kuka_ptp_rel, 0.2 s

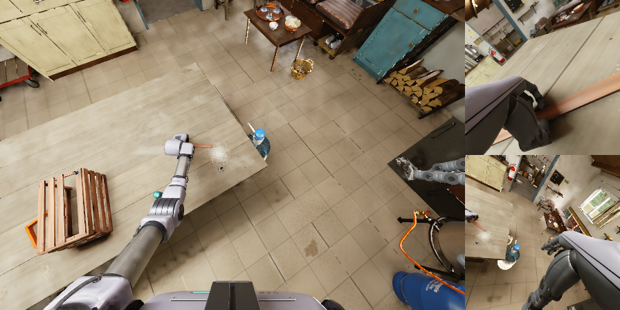R joints 65 93 135 -68 107 -133, 218 -313 630, 1 0 -100, 100 0 1, 96, tips 15 -12 123, 26 105 124, 5 106 125, -16 106 122, -40 102 103. L joints 27 -1 45 -9 -36 13, 618 279 3, 0 0 -100, -99 -13 0, 9, tips 15 -28 108, 22 -60 110, 5 -43 69, -12 -41 61, -27 -39 55. Torso joints 702. Base. Head 0 69. Camera 216 0 869, 36 0 -93, 0 -100 0

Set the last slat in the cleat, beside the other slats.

L: PTP_REL {A1 -0.69, A2 -0.01, A3 2.45, A4 0.33, A5 -1.73, A6 -0.43}
L: GRIP(0.0)
L: SET_thumb({thumb_x 0.0, thumb_y -1.9, thumb_z -0.6})
L: SET_index({index_x 0.0, index_y 1.3, index_z -0.9})
L: SET_middle({middle_x 0.0, middle_y -0.5, middle_z -1.0})
L: SET_ring({ring_x -0.1, ring_y 0.0, ring_z -1.0})
